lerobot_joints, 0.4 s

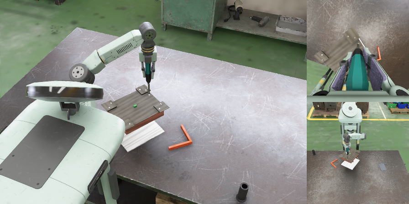R joints -41 113 69 82 68 113 -74, 730 -38 333, -1 0 -100, 42 -91 -1, 27. Torso joints 616. Base. Camera -530 -610 1448, 67 29 -69, 39 -92 -1
{"j1.pos": -40.9, "j2.pos": 113.2, "j3.pos": 68.9, "j4.pos": 81.8, "j5.pos": 68.2, "j6.pos": 113.1, "j7.pos": -74.3, "grip.pos": 22, "t1.pos": 616.3, "forward.pos": 0.0, "left.pos": 0.0, "turn_left.pos": 0.0}

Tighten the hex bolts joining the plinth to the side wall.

{"j1.pos": -41.5, "j2.pos": 113.6, "j3.pos": 67.8, "j4.pos": 82.6, "j5.pos": 67.7, "j6.pos": 113.1, "j7.pos": -74.5, "grip.pos": 0, "t1.pos": 616.3, "forward.pos": -0.1, "left.pos": -0.1, "turn_left.pos": 0.0}
